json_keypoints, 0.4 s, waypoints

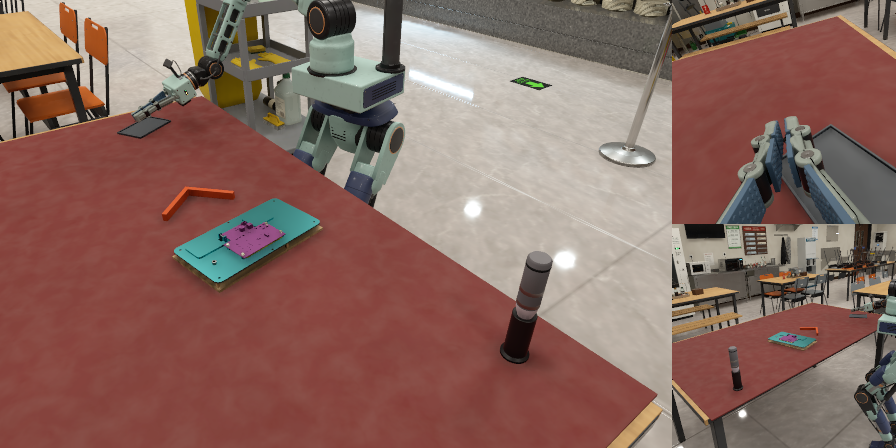R 435 -445 65, 93 -15 -34, -16 -99 0, 6. Base. Camera 1183 1005 671, -63 -54 -56, -65 76 -1
{"arm": {"points": [323.6, -427.1, 105.6, 437.2, -432.8, 65.0, 433.0, -458.2, 65.1]}, "base": [0.0, 0.0, 0.000]}

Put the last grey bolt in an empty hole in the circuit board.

{"arm": {"points": [323.9, -427.0, 105.5, 437.0, -435.5, 64.9, 433.7, -455.4, 65.0]}, "base": [6.0, 26.8, 0.000]}
